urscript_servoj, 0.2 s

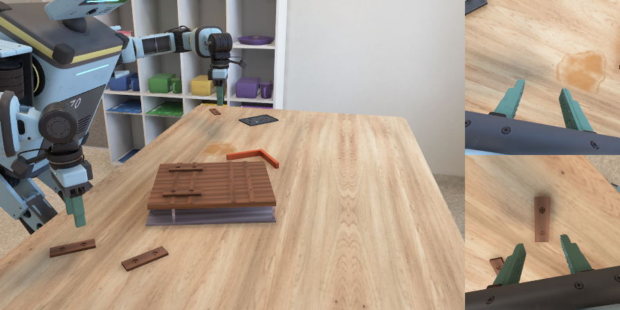R joints 111 90 -86 124 -93 85 -16, 373 -436 844, 0 0 -100, -77 63 0, 54. L joints 126 63 -91 110 -86 93 58, 479 330 912, -1 0 -100, 18 -98 0, 54. Torso joints 353. Base. Camera 893 -1074 1286, -24 90 -38, 97 25 -1
servoj([1.9324, 1.5683, -1.4995, 2.1683, -1.6312, 1.4815, -0.2810]) # right
rq_move(129) # right
servoj([2.2066, 1.1011, -1.5816, 1.9246, -1.4993, 1.6273, 1.0084]) # left
rq_move(129) # left
set_torso([0.353])
set_base([0.000, 0.000, 0.0000])

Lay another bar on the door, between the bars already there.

servoj([1.9194, 1.6160, -1.4945, 2.1810, -1.6330, 1.4654, -0.1318]) # right
servoj([2.2204, 1.1016, -1.5738, 1.9257, -1.4916, 1.6398, 1.0098]) # left
set_torso([0.347])
